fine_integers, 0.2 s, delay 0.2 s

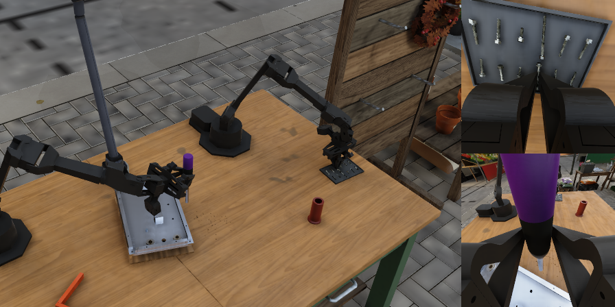R 364 58 1002, -11 94 -33, 99 11 -1, 31. L 440 713 775, 0 0 -100, -1 -100 0, 2. Camera 1455 -764 2194, -58 52 -63, 63 77 7
36398,5819,100186,-13624,-15113,-9551,3108,43956,71288,77504,-31386,137,-67,168

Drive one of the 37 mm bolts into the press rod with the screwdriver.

35910,8813,103054,-13590,-15094,-9470,2108,43317,68472,80965,-31314,876,-1197,0
